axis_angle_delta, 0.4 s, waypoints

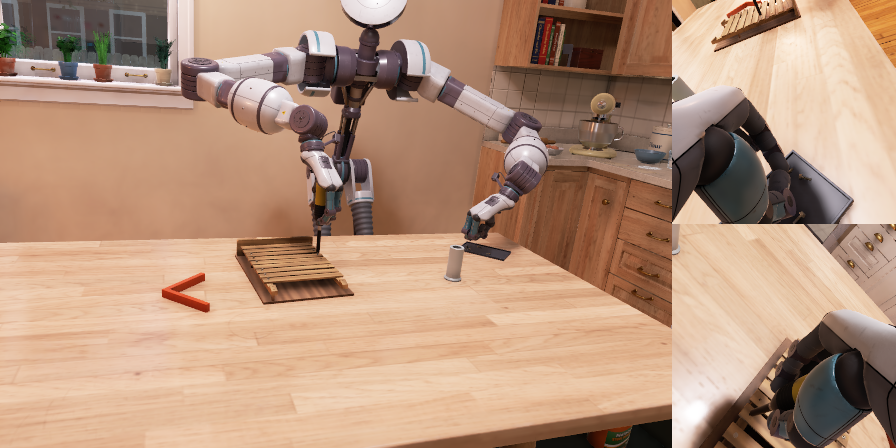R 733 -321 148, -12 -10 -99, 95 27 -14, 19, tips 22 39 152, 34 77 154, 9 80 153. L 643 223 32, -16 -5 -99, -31 95 0, 0, tips 24 -50 133, 28 -65 135, 9 -54 88. Base. Camera 2050 -702 539, -91 30 -29, 29 96 8

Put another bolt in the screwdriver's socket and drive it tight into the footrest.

right position: -0.5 0.0 0.0; rotation: 0.06 -0.12 0.99 3.2; gripper: 0.4; thumb: 0.1 2.3 -0.8; index: -0.1 -0.9 -0.3; middle: -0.1 -1.4 -0.5
left position: 0.0 0.0 0.0; rotation: -0.38 -0.92 0.05 0.1; thumb: 0.0 0.0 -0.1; index: 0.0 0.1 0.0; middle: 0.0 0.0 -0.1
base: 0.0 0.0 0.0
